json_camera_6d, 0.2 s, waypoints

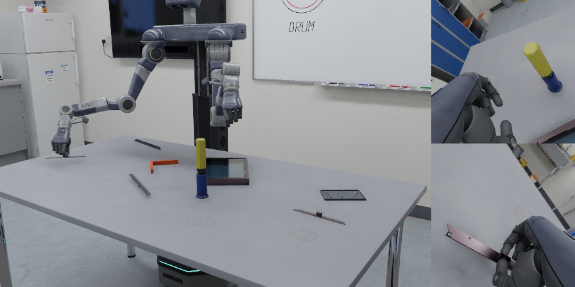R -721 69 2143, 2 98 18, 2 18 -98, 0, tips 18 35 106, 19 54 108, 6 43 70, -10 41 62, -21 40 56. L 48 -63 1724, 2 97 24, 2 -24 97, 13, tips 18 -27 106, 17 -67 108, 6 -44 74, -10 -40 66, -21 -39 60. Base. Camera 602, -2 -97 -24
{"right": {"position": [-0.721, 0.069, 2.143], "rotation": [0.999, -0.027, 0.020, 0.024, 0.179, -0.984], "gripper": 0.000, "thumb": [0.018, 0.035, 0.106], "index": [0.019, 0.054, 0.108], "middle": [0.006, 0.043, 0.070], "ring": [-0.010, 0.041, 0.062], "little": [-0.021, 0.040, 0.056]}, "left": {"position": [0.048, -0.063, 1.724], "rotation": [-0.999, 0.019, 0.029, 0.024, -0.241, 0.970], "gripper": 0.013, "thumb": [0.018, -0.027, 0.106], "index": [0.017, -0.067, 0.108], "middle": [0.006, -0.044, 0.074], "ring": [-0.010, -0.040, 0.066], "little": [-0.021, -0.039, 0.060]}, "base": [0.000, 0.000, 0.000]}

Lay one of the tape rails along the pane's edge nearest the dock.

{"right": {"position": [-0.723, 0.029, 2.132], "rotation": [0.999, -0.029, 0.020, 0.025, 0.180, -0.983], "gripper": 0.000, "thumb": [0.018, 0.037, 0.106], "index": [0.020, 0.052, 0.107], "middle": [0.006, 0.043, 0.070], "ring": [-0.010, 0.041, 0.062], "little": [-0.021, 0.040, 0.057]}, "left": {"position": [0.048, -0.063, 1.724], "rotation": [-0.999, 0.019, 0.029, 0.024, -0.241, 0.970], "gripper": 0.013, "thumb": [0.018, -0.027, 0.106], "index": [0.017, -0.067, 0.108], "middle": [0.006, -0.044, 0.074], "ring": [-0.010, -0.040, 0.066], "little": [-0.021, -0.039, 0.060]}, "base": [0.000, 0.000, 0.000]}
